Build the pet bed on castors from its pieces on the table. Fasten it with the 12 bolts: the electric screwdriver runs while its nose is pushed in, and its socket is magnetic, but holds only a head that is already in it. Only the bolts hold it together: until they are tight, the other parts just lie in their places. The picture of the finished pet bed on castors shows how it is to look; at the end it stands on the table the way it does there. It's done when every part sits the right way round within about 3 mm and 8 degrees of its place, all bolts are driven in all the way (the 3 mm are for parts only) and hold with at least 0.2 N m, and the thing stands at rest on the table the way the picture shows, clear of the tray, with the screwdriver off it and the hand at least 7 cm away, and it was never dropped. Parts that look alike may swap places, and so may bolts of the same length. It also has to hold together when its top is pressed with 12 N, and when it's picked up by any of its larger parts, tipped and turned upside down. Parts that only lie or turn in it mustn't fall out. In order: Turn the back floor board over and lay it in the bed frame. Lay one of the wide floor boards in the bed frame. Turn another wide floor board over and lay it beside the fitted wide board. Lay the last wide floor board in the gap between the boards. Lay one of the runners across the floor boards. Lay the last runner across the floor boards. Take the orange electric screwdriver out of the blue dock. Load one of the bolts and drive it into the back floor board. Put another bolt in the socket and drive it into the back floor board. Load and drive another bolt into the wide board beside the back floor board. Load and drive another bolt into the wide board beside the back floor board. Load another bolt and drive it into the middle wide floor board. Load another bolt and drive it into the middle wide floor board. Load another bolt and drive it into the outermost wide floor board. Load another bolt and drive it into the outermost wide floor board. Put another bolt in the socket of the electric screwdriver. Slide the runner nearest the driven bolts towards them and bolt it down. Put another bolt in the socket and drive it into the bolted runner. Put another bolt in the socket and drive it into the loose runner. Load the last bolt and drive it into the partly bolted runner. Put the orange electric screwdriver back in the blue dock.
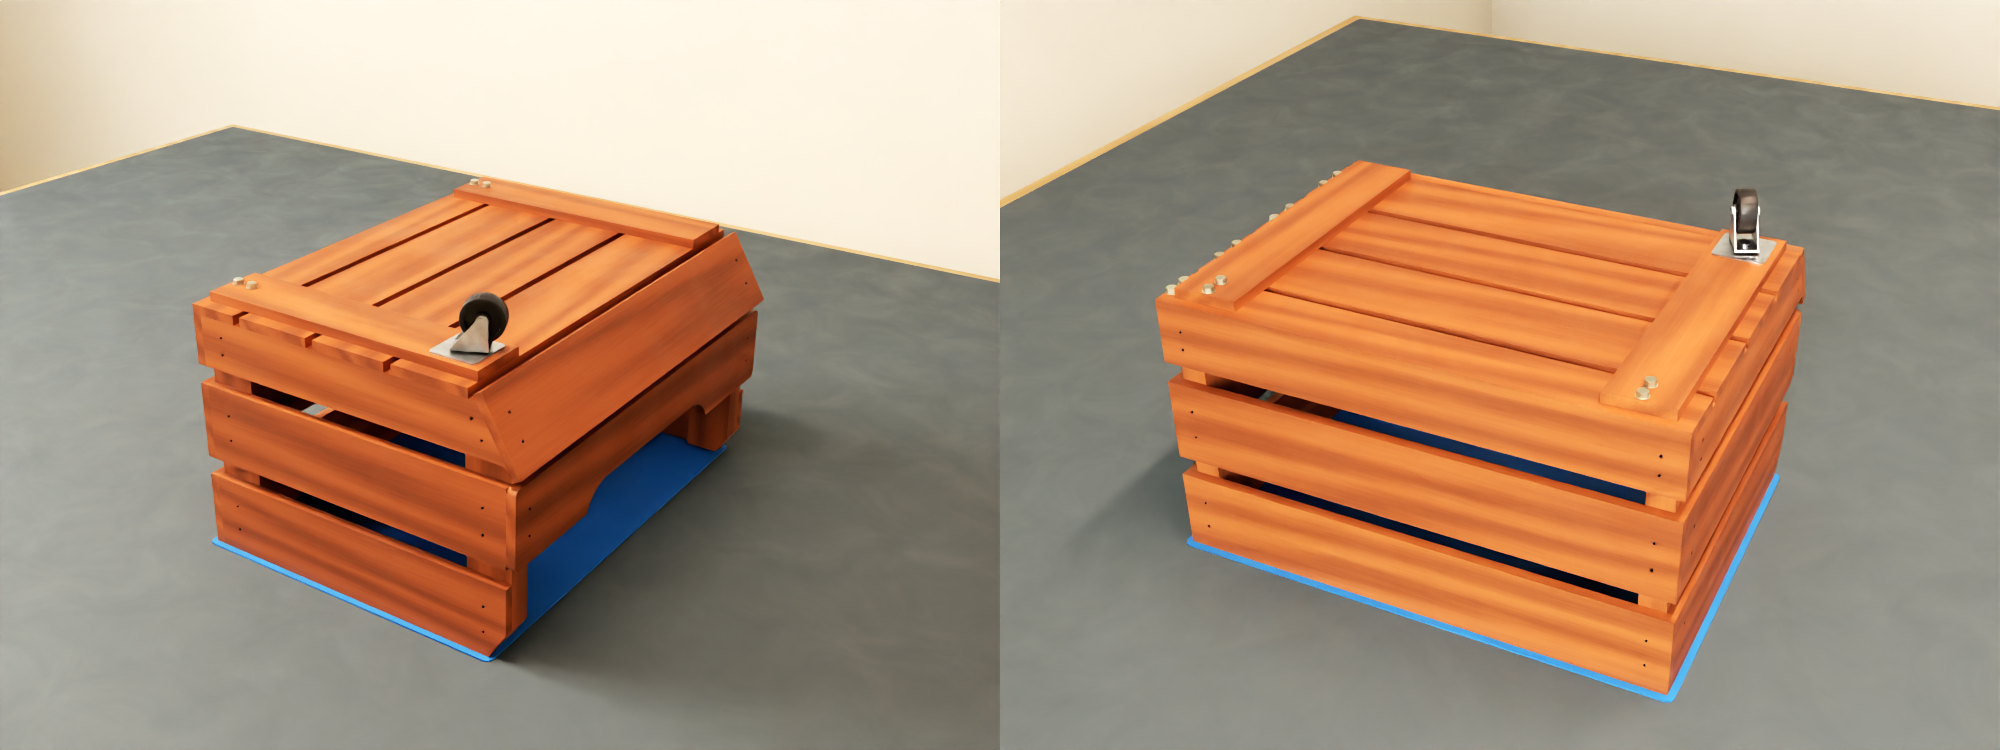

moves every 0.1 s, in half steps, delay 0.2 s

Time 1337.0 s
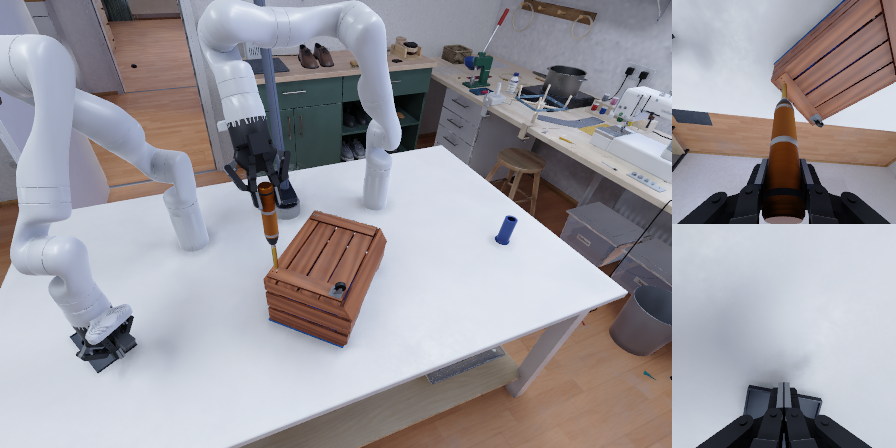C540 R376691361500600500453500411000e375544404 L467603394523588457589500547030e514541471

hold
hold
hold
hold
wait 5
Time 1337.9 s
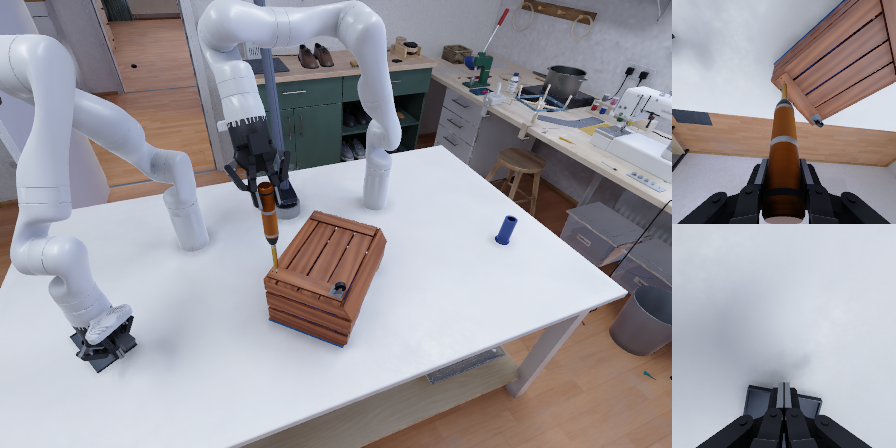C540 R376691361500600500453500411000e375544404 L467603394523588457589500547030e514541471

hold
hold
hold
hold
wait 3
